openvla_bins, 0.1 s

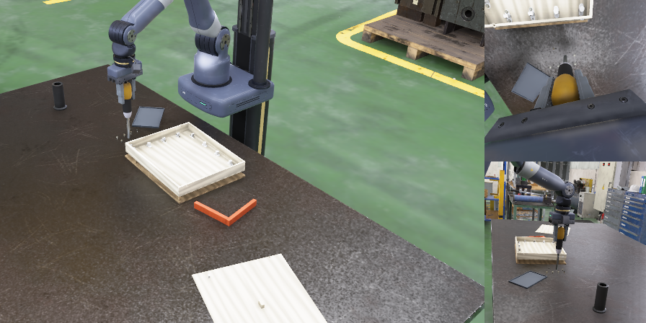R -383 -212 1972, -5 84 54, -62 40 -68, 36. Base. Camera 1062, 5 -84 -54

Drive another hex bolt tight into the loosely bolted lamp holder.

127 129 128 130 101 110 0 128 128 128
